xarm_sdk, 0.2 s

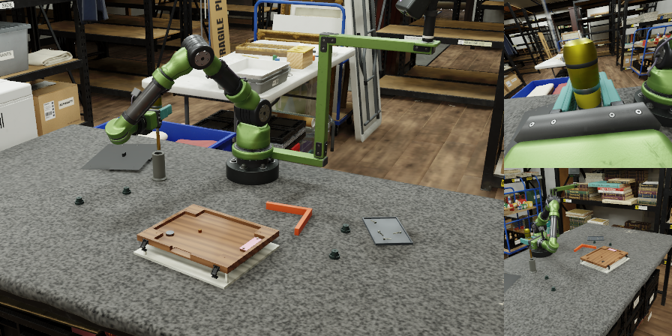R 132 -249 220, -100 -2 4, -2 100 5, 42. Camera 1615 794 731, -84 -41 -36, -44 90 1
arm.set_servo_cartesian([131.8, -249.5, 220.3, 54.4, -86.4, -53.2])
arm.set_gripper_position(378)

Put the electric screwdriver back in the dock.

arm.set_servo_cartesian([131.8, -249.5, 205.8, 52.8, -87.1, -51.5])
arm.set_gripper_position(286)
